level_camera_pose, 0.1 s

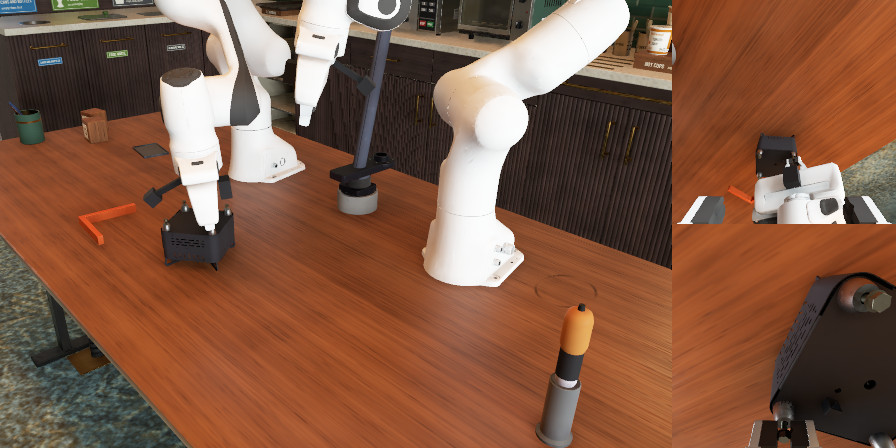R -240 498 1058, 9 100 2, -25 0 97, 8. L -46 283 1070, -17 98 1, -8 0 -100, 80. Camera 1368, 1 43 90, 100 -1 0
R440625515509600502475500597008 L488571518483598501492500400080

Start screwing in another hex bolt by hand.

R440625515509600499508500600006
